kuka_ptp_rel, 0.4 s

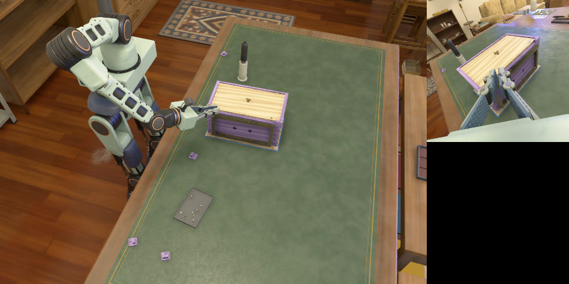R joints 81 61 37 126 52 40 22, 422 -42 971, 53 76 -38, 82 -58 -3, 6. Torso joints 448. Base. Camera 738 -1001 2000, -20 60 -77, 95 31 -1

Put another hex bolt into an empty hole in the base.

PTP_REL {A1 2.89, A2 12.55, A3 0.99, A4 0.77, A5 -0.40, A6 -1.75, A7 -9.29}
GRIP(0.0)
